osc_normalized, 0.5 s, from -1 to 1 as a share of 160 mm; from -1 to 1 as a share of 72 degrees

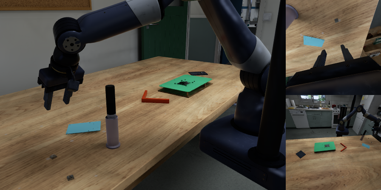R 369 551 165, 46 10 -88, -23 97 -1, 50. Base. Camera -328 726 417, 78 -54 -33, -57 -82 -1

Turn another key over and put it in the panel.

[-0.076, 0.144, -0.519, 0.074, -0.279, 0.012, 0.09, 0.000, 0.000, 0.000]
